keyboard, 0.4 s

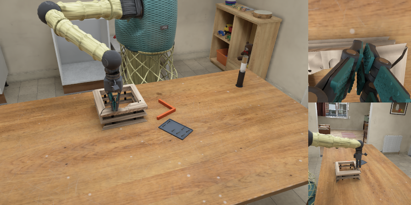R -178 689 1043, 0 100 -6, -100 0 0, 5. Base. Camera 816, 1 54 84, 100 -1 0

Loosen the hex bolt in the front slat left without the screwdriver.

> d1 f13 x5
